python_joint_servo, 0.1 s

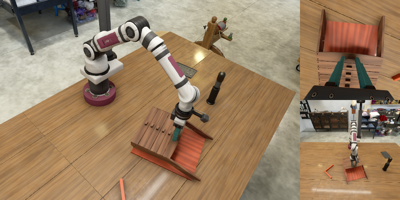R joints -2 46 81 -16 62 150, 478 21 90, 0 0 -100, 27 -96 0, 34. Camera 682 -484 829, -41 56 -72, 75 65 8
arm.servo_j([-0.042, 0.803, 1.410, -0.288, 1.086, 2.612])
arm.gripper.move(0.034)

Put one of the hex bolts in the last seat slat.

arm.servo_j([-0.045, 0.788, 1.410, -0.294, 1.104, 2.605])
